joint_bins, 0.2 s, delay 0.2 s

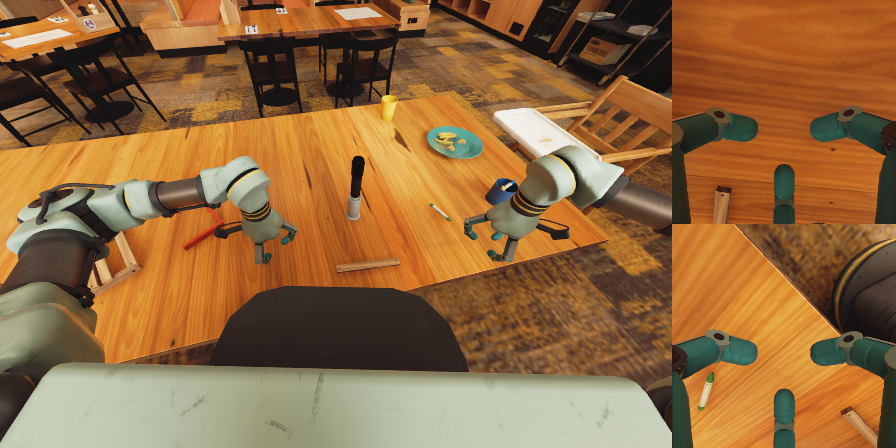R joints 74 71 -82 115 -130 103 73, 406 -380 92, 0 1 -100, -49 87 1, 46, tips 0 -31 133, 27 16 133, -26 16 132. L joints 69 43 -80 123 -145 116 93, 398 177 70, 0 0 -100, 60 80 0, 46, tips 0 31 132, 27 -15 133, -27 -15 133. Torso joints 330. Base. Camera 98 1 595, 59 1 -81, 2 -100 0

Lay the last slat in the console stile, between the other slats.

128 128 128 128 128 128 128 83 128 128 128 128 128 128 128 128 128 133 102 121 117 130 126 115 81 128 128 128 128 128 128 128 128 128 128 128 128 128
